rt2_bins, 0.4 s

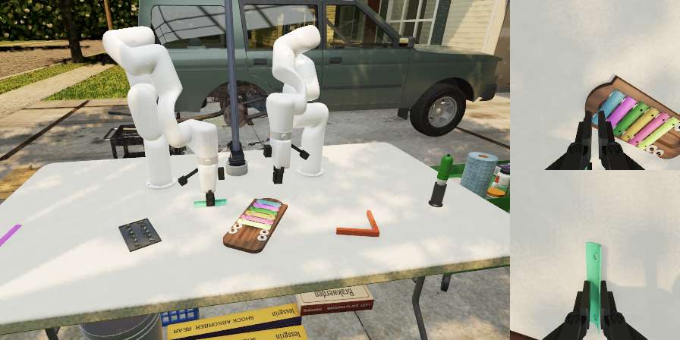R 279 -133 787, 0 0 -100, -100 0 0, 11. L 308 114 871, 0 -4 -100, 100 0 0, 8. Camera 1308 -144 1360, -90 16 -41, 17 99 0

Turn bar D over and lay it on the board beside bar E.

0 128 128 128 128 128 128 254 128 128 128 128 128 128 228
